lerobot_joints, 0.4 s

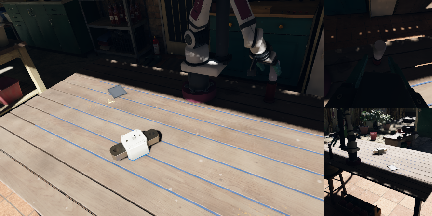R joints -66 17 130 34 63 -156, -30 307 166, -62 16 -76, 26 97 0, 56. Camera 872 454 650, -63 -51 -59, -54 83 -14
{"j1.pos": -65.8, "j2.pos": 16.6, "j3.pos": 130.1, "j4.pos": 34.4, "j5.pos": 63.4, "j6.pos": -155.5, "grip.pos": 69}

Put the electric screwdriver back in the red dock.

{"j1.pos": -61.5, "j2.pos": 12.9, "j3.pos": 127.7, "j4.pos": 26.4, "j5.pos": 70.7, "j6.pos": -154.4, "grip.pos": 69}
